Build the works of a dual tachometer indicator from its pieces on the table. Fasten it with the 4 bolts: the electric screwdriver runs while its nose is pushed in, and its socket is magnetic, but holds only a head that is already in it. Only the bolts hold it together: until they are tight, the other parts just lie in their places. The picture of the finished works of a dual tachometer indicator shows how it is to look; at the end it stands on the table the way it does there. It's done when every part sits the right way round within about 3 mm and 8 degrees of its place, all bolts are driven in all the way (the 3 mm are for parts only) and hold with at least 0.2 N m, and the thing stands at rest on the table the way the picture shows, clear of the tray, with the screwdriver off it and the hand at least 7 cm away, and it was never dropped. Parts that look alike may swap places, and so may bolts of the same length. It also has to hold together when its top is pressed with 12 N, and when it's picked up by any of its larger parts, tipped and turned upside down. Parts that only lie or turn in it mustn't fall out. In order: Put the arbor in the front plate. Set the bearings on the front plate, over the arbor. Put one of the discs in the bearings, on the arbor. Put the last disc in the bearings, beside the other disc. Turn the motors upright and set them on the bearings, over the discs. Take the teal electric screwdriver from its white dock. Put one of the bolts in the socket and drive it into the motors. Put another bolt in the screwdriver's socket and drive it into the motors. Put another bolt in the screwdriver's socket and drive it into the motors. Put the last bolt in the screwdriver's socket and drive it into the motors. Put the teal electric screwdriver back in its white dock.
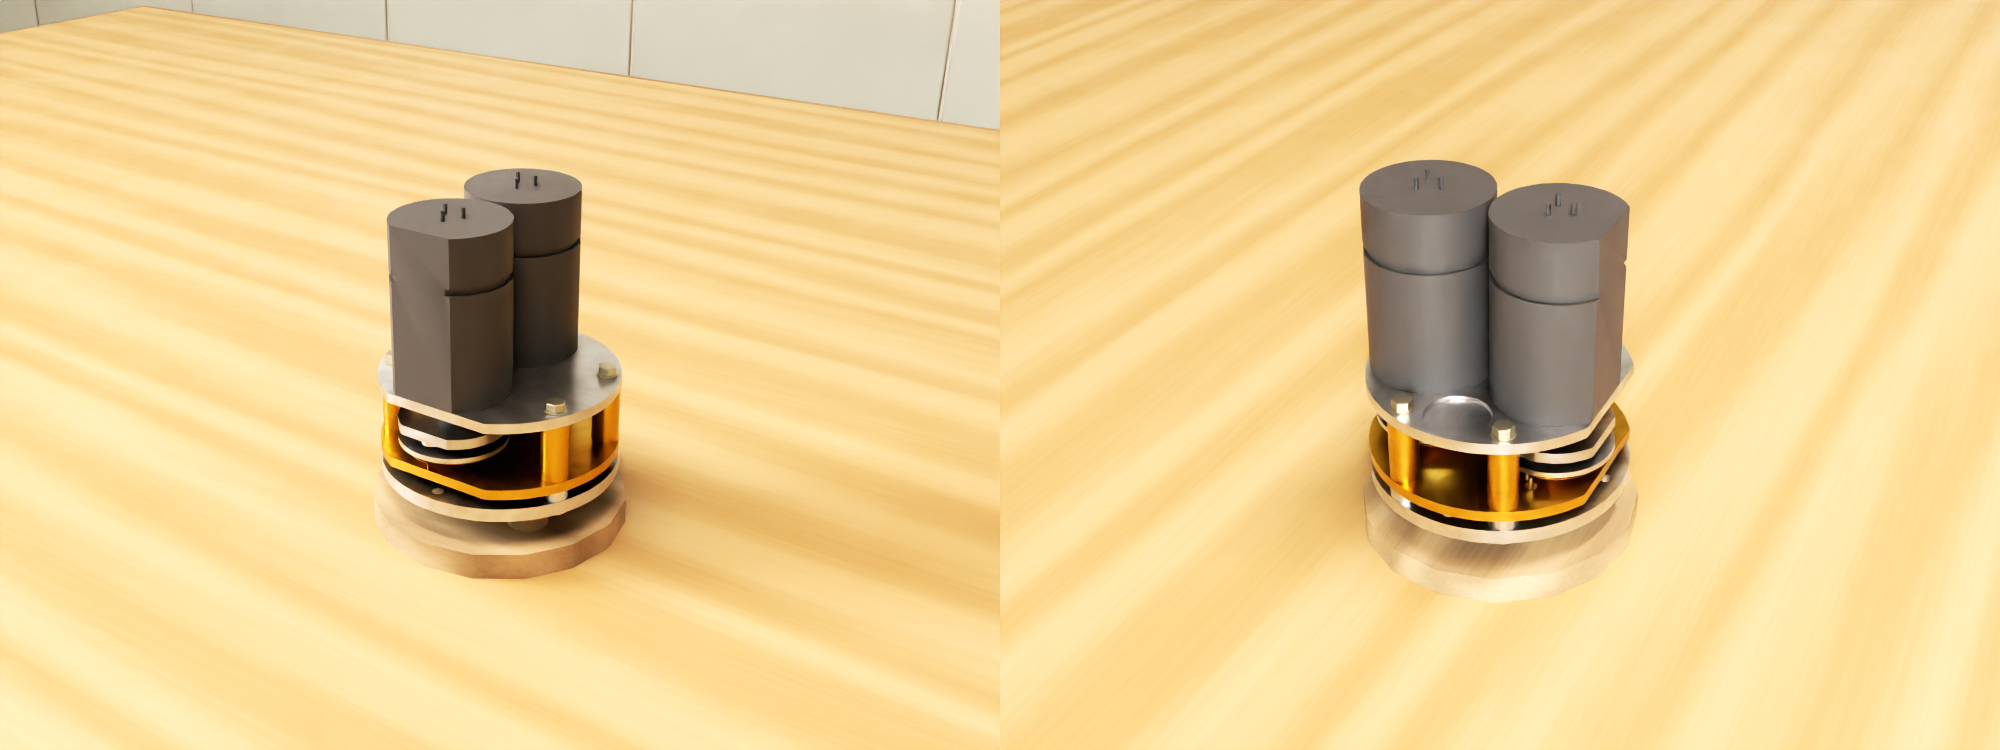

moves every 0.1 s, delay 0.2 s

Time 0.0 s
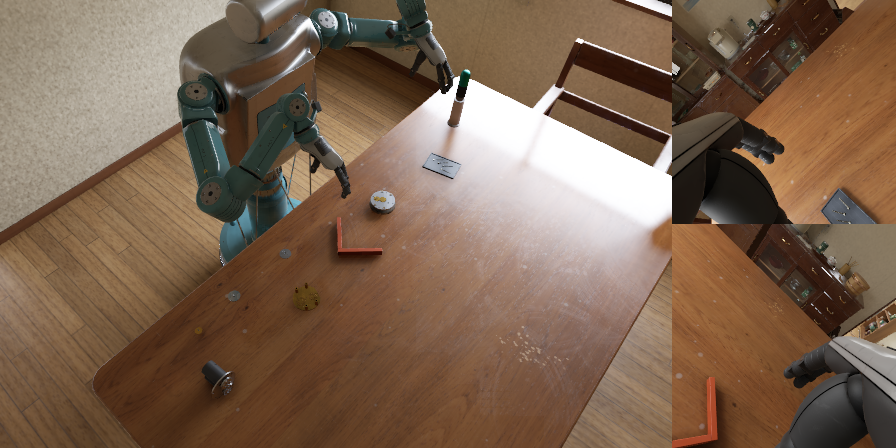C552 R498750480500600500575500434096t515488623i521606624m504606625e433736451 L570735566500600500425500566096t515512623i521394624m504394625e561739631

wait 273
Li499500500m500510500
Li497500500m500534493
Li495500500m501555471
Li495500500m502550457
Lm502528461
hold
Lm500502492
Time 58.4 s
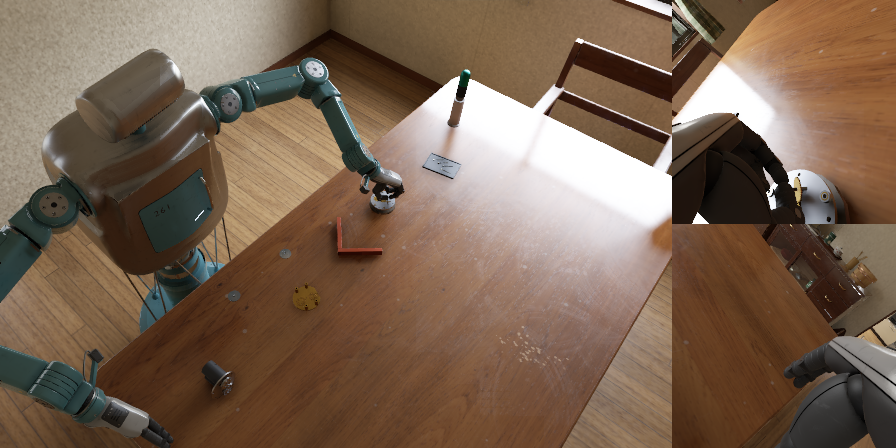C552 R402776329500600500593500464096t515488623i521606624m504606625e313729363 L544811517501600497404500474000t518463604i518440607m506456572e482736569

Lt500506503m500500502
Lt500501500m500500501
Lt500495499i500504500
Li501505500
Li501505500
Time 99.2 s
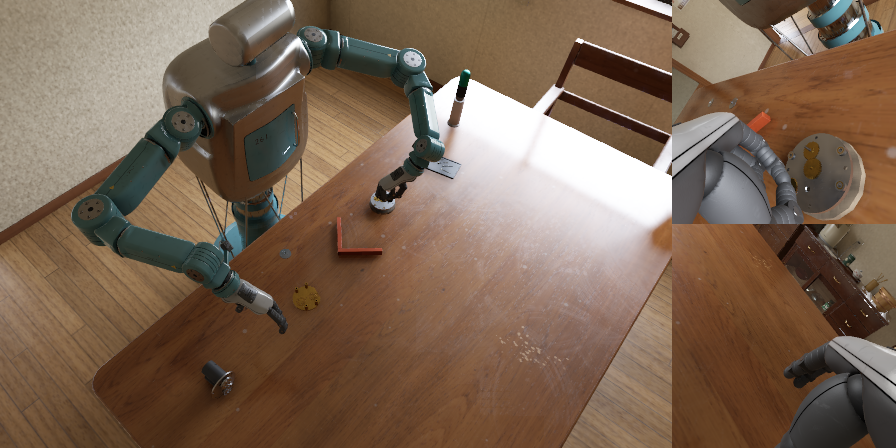C552 R458776394500600500593500462096t515488623i521606624m504606625e369729430 L545809513503600496596499527000t518459606i519446608m506455563e557738584

L499501501
hold
hold
hold
hold
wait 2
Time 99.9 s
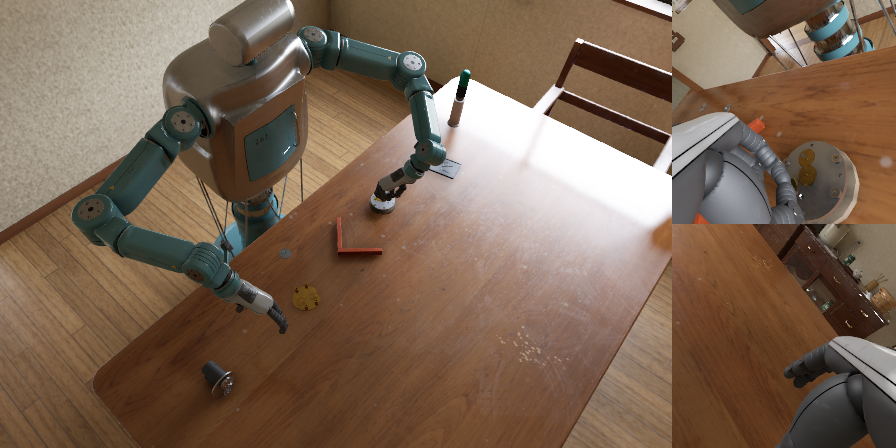C552 R458776394500600500593500462096t515488623i521606624m504606625e369729430 L544809514501600500597499525000t518459606i519446608m506455563e557738582

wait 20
Lt501496498
hold
hold
hold
L500502500498500500500
L500505500496500499500
L499506500496500499500
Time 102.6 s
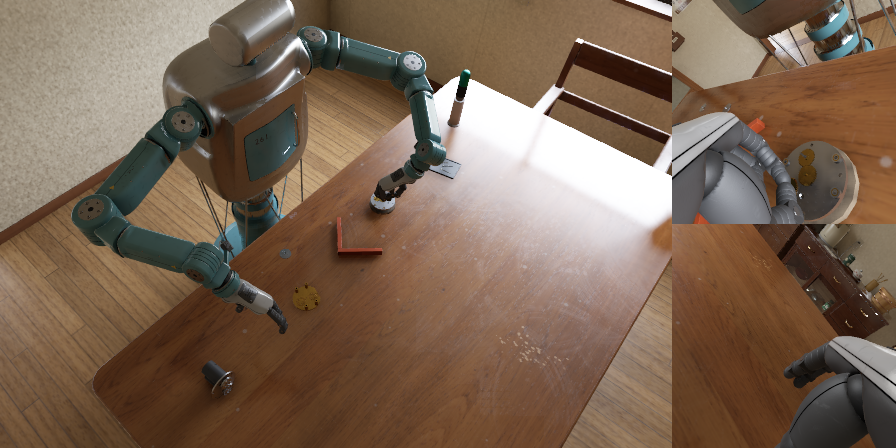C552 R458776394500600500593500462096t515488623i521606624m504606625e369729430 L544809514501600499597499525000t518459606i519446608m506455563e557739582

L499506500496500499500
L500504500
L500503500
hold
L499501499
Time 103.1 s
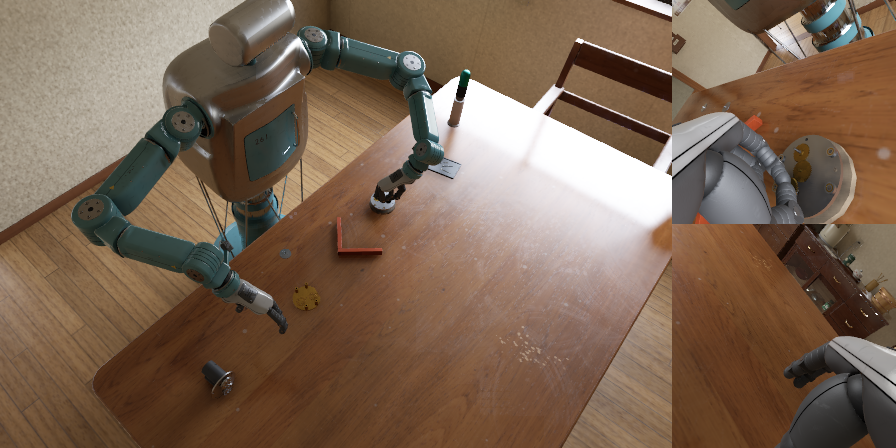C552 R458776394500600500593500462096t515488623i521606624m504606625e369729430 L544812514502600494597499525000t518459606i519446608m506455563e556740585

L499501499
hold
hold
L500501499
hold
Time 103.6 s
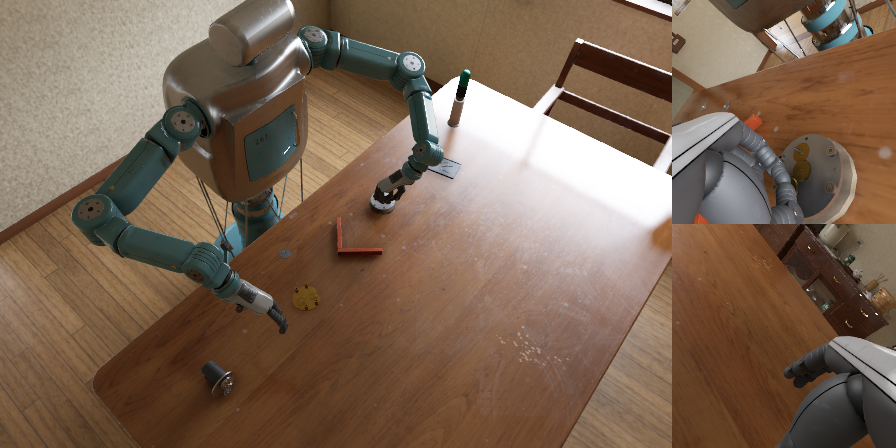C552 R458776394500600500593500462096t515488623i521606624m504606625e369729430 L544812514502600494597499525000t518459606i519446608m506455563e556740584

L500502500
L500502501
L500502501
hold
hold
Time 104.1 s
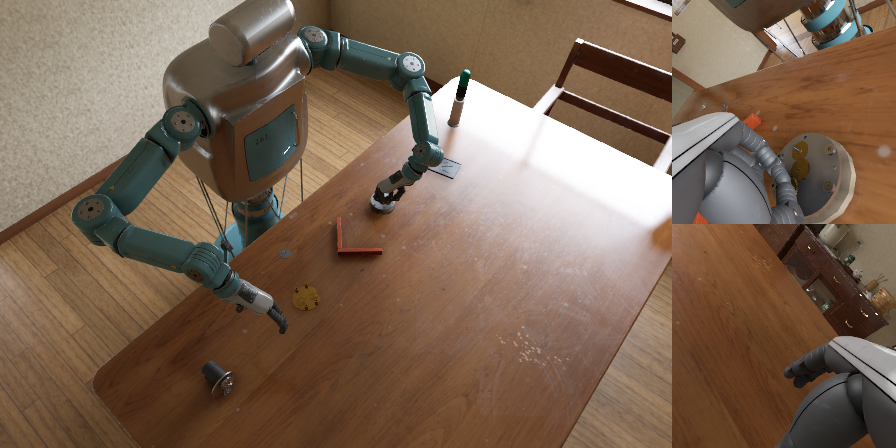C552 R458776394500600500593500462096t515488623i521606624m504606625e369729430 L544813514502600494597499525000t518459606i519446608m506455563e556741584

Li500503499
hold
Lt501496498
hold
hold
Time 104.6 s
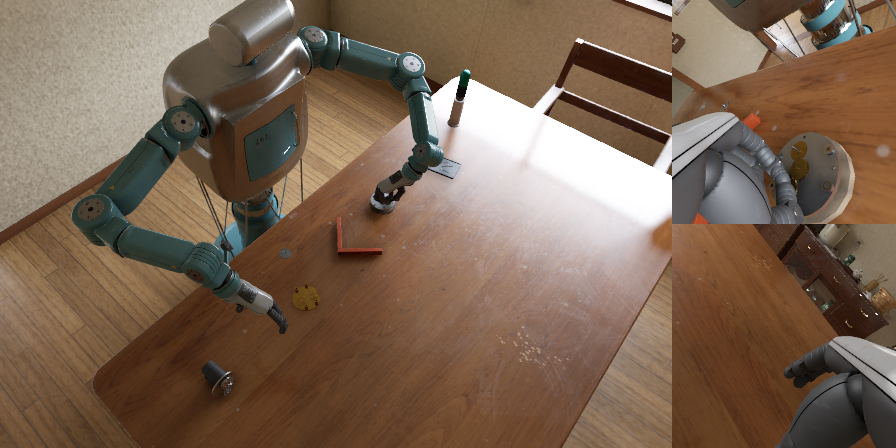C552 R458776394500600500593500462096t515488623i521606624m504606625e369729430 L544813514502600494597499525000t518459606i519446608m507455563e556741584

hold
L500501501
hold
L500501500
L499500499
L500501499
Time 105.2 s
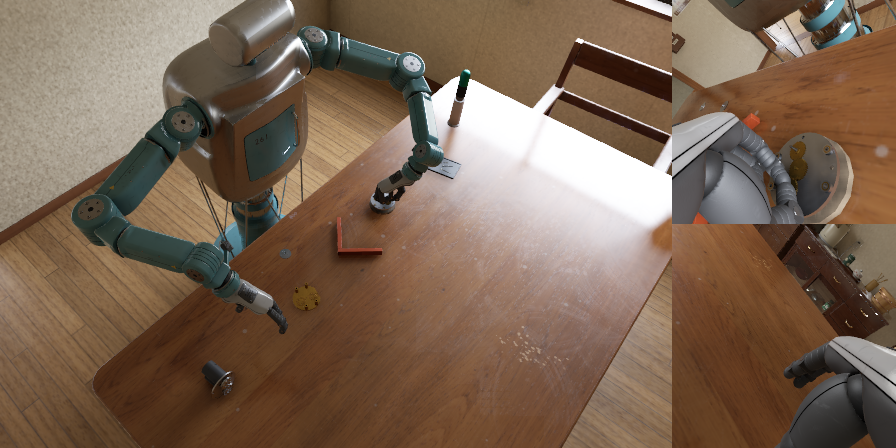C552 R458776394500600500593500462096t515488623i521606624m504606625e369729430 L544813514502600494597499525000t518459606i519446608m507455563e556741584

hold
L500501500
hold
hold
L501501500
L501502501
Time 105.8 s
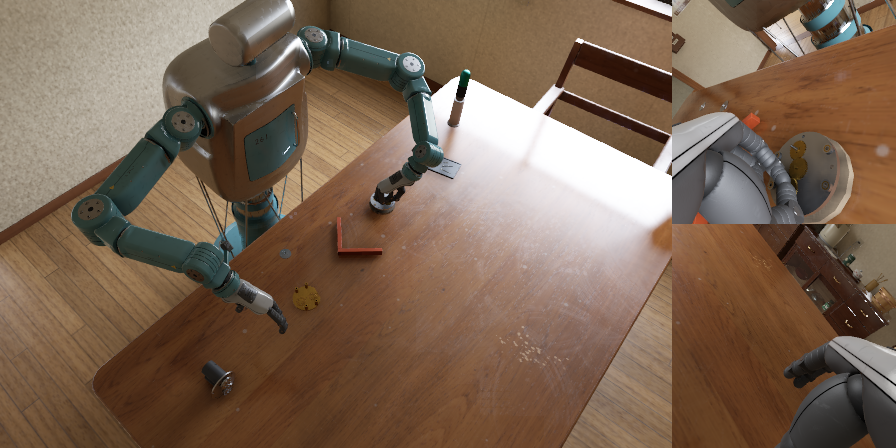C552 R458776394500600500593500462096t515488623i521606624m504606625e369729430 L544813514502600494597499525000t518459606i519446608m507455563e556741584

L500502501
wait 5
Lt501497498
Lt500499499i500501499
Lt500501500i500499500
Lt500501500
Lt500502500i500498500
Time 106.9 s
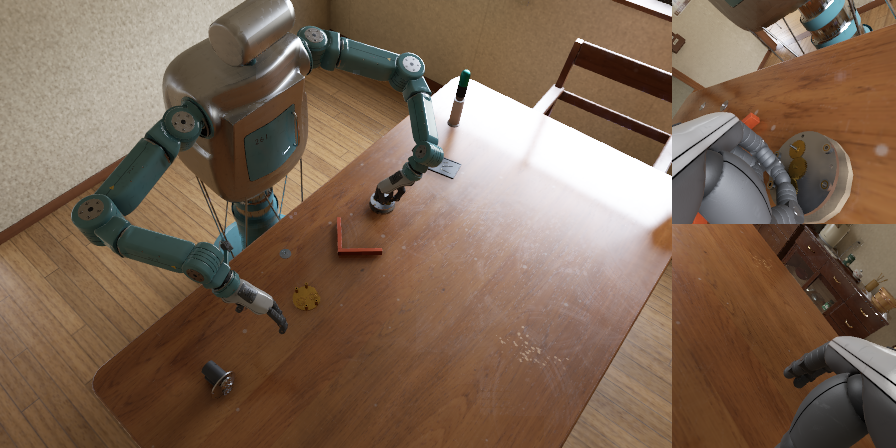C552 R457776394500600500593500462096t515488623i521606624m504606625e369729430 L544814514502600494597499525000t518459606i519446607m507455563e556741584

Lt500503500i499497500
Lt500505500i499494501m500500501
Lt499511501i498487501m500501505
Lt499512501i498485501m500501506
Lt499509501i498486500m500500506
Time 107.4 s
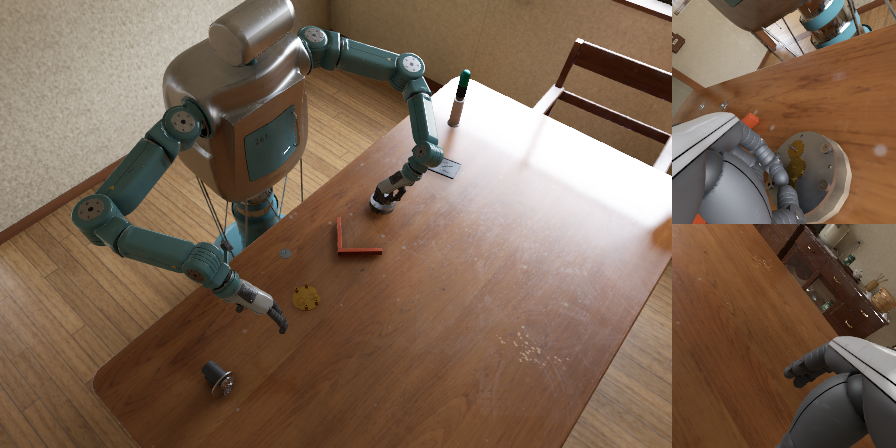C552 R458776394500600500593500462096t515488623i521606624m504606625e369729430 L544814514502600494597499525002t518465606i518440607m506456564e556741584

Li500496500m500500506
Lt500501500i500502500m500500505
Lm500500504
Li500503500
hold
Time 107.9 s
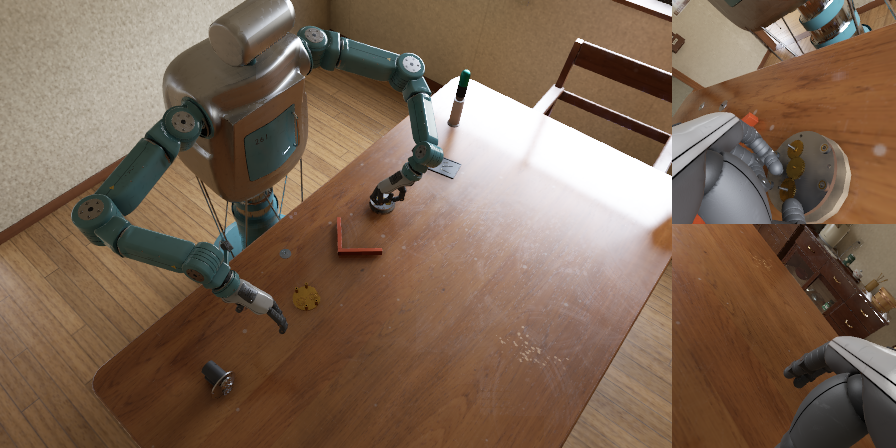C552 R458776394500600500593500462096t515488623i521606624m504606625e369729430 L544814514502600494597499525015t517474607i517431608m506456573e556741584

L500498500
L500495500
L500491499
L500487498
L501485497
L501485496e503491498
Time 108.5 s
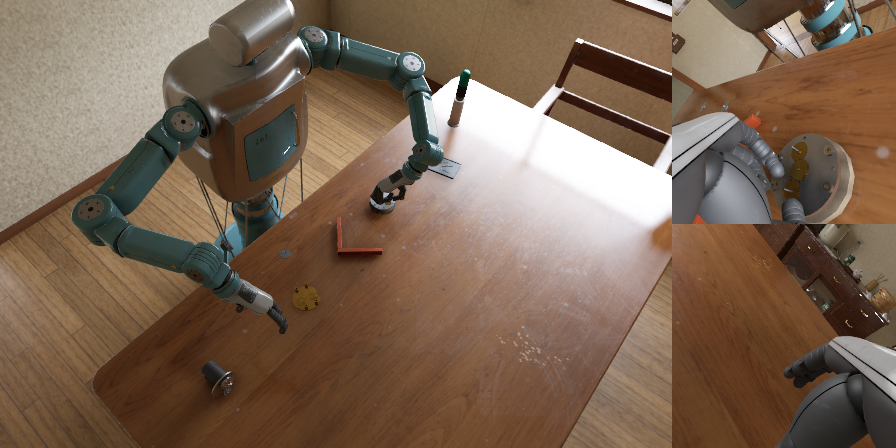C552 R458776394500600500593500462096t515488623i521606624m504606625e369729430 L544811514502600494597499525014t517474607i517432608m506456574e556740585

L501488496
L501492497
L501495499
hold
hold
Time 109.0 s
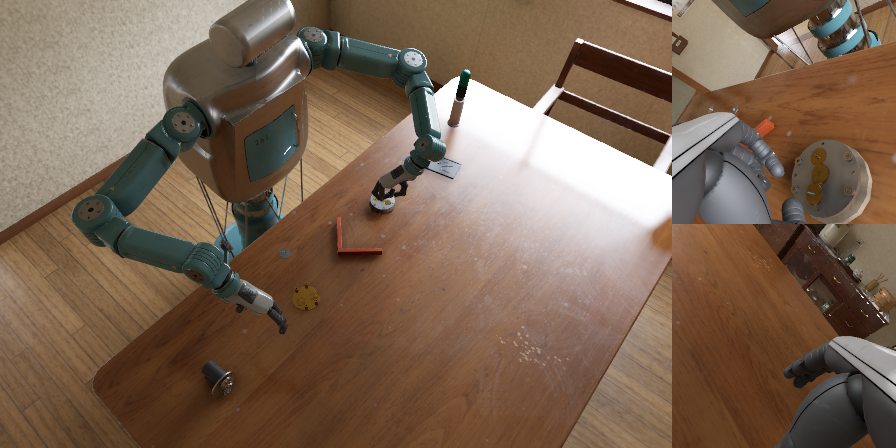C552 R458776394500600500593500462096t515488623i521606624m504606625e369730430 L544805512502600494597499525014t517474607i517432608m506456574e557737584

hold
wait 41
L500502500501500501500t500501500
L500506500503500503500t500500499i500501499m500500499
L499512501505500504500i500501500m500500498
L499516502506500505500t500499500m500500497
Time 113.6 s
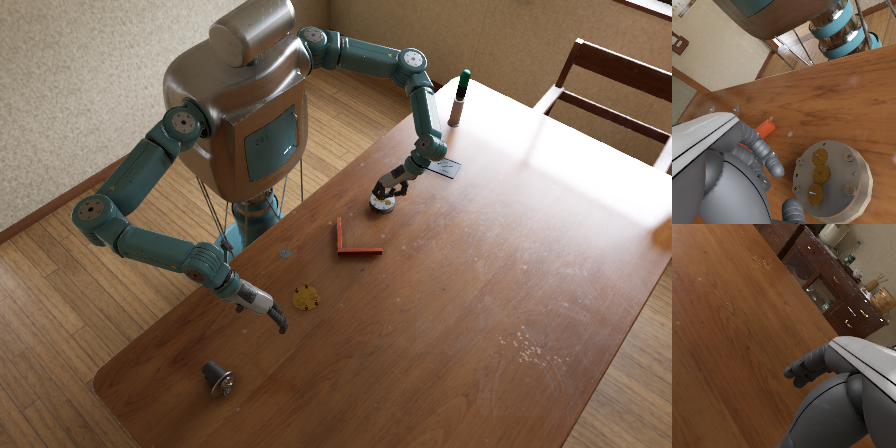C552 R457776394500600500593500462096t515488623i521606624m504606625e369730430 L544806512500600496597501525015t517474606i517433607m506456574e557738583

L499518502507500505500t500499500i500501500
L499516502506500505500
L500513502504501504500t500499500i500501500
L501508501i500501500m500500499
L500504500501500500500t500499500i500501500
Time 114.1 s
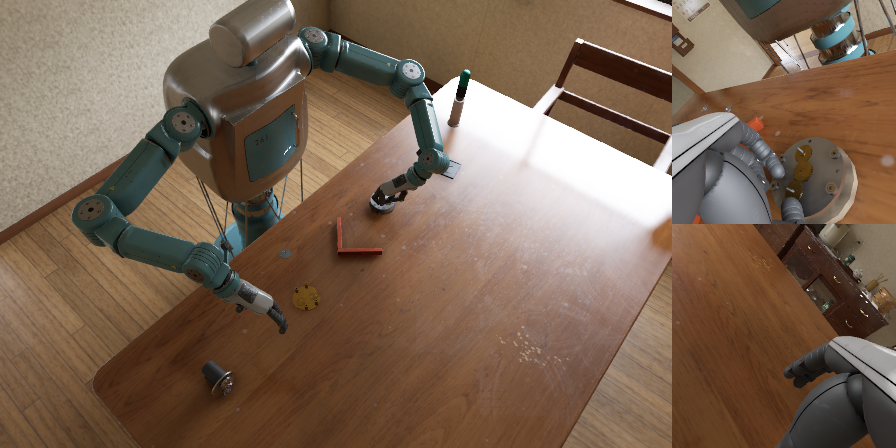C552 R458776394500600500593500462096t515488623i521606624m504606625e369730430 L544814514492599506597507525013t517473606i517434607m507456571e555743576

Li500501500
Li500501500
Li500501500
Lt500499501i500501500
hold
Li500501500
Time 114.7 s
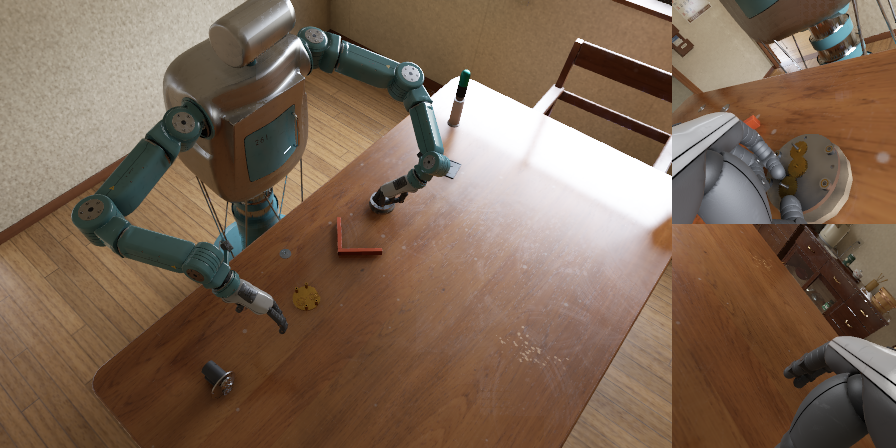C552 R457776394500600500593500462096t515488623i521606624m504606625e369730430 L544814514492599507597506525010t517471606i518436607m507456570e555743576

hold
Lt500499500i500501500
Li500501500
hold
Li500501500
hold
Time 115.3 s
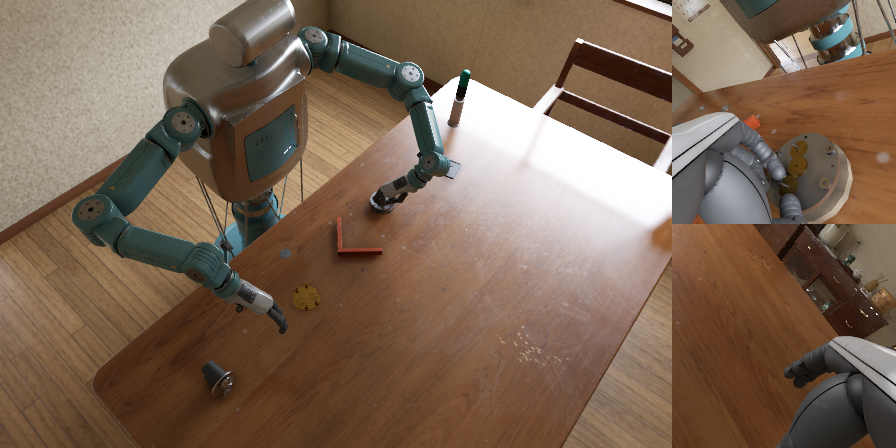C552 R457776394500600500593500462096t515488623i521606624m504606625e369730430 L544815514492599507597506525008t517470605i518437607m507456570e555743576

Lt500499501
Li500501500
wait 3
Li500502499
hold
Li500501500
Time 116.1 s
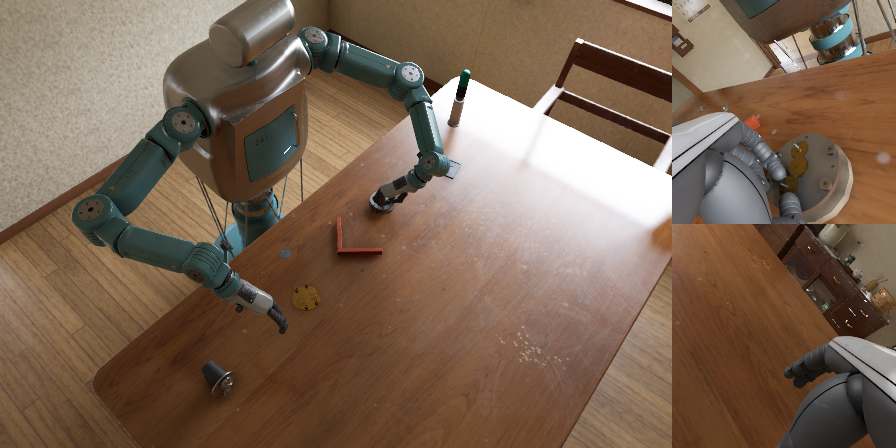C552 R457776394500600500593500462096t515488623i521606624m504606625e369730430 L544814514492599507597506525007t517469606i518437608m507456570e555743576

Li500501500
hold
hold
hold
hold
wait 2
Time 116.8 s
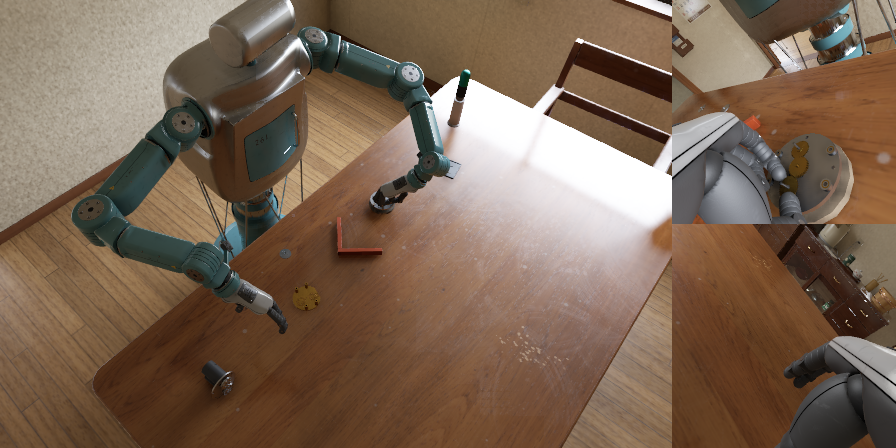C552 R457776394500600500593500462096t515488623i521606624m504606625e369730430 L544814514492599507597506525006t517468606i518438607m507456570e555743576

L501501500500497500500
L501501500502490501500
L501501501503485501500e502497511
L500501501500482497500t501500500i500501500
L500501501496481492500
L499501502492481489500
L499501502492481490500
